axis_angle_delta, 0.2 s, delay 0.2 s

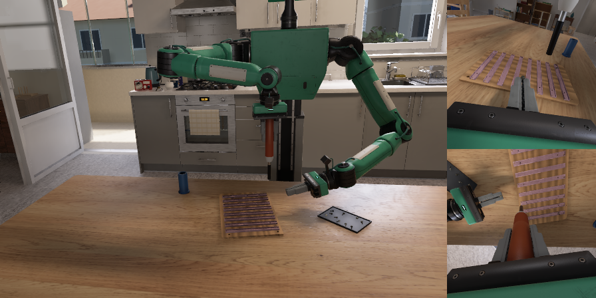R 511 -69 273, -2 0 -100, 20 -98 0, 29. L 536 5 80, 28 -94 -21, -96 -29 1, 2. Base. Camera 1617 -32 606, -93 -17 -32, -16 99 -4

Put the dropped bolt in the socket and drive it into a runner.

right position: 1.9 6.0 -0.5; rotation: 0.00 -1.00 -0.05 0.3; gripper: 0.0
left position: 0.0 0.1 0.0; gripper: 0.0
base: 0.0 0.0 0.0
